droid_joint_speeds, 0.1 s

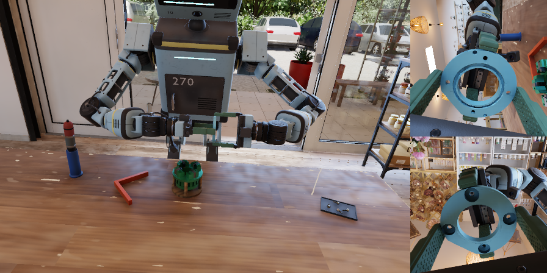R joints 66 29 -63 104 -55 28 -88, 433 83 227, 0 100 1, -96 0 -26, 93. L joints 56 52 -49 108 146 -47 -13, 433 101 227, 0 -100 -1, 27 1 -96, 93. Torso joints 438. Base. Camera 1282 64 609, -90 0 -44, -3 100 5

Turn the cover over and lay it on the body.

[0.00, 0.00, 0.00, 0.00, 0.00, 0.00, 0.00, 0.25, 0.00, 0.00, -0.01, -0.01, -0.01, 0.00, 0.01, 0.03, 0.000, 0.000, 0.000, 0.00]
